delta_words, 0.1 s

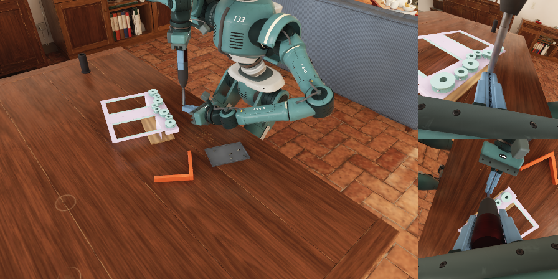R -84 497 1020, 0 100 0, -10 0 -99, 38. L -75 681 1012, -76 23 61, 63 0 78, 2. Base. Camera 1554, 1 64 77, 100 -2 0

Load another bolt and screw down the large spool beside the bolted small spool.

R right 1 up 2 tipaway 0 close 10 L down 1 tipaway 0 open 14
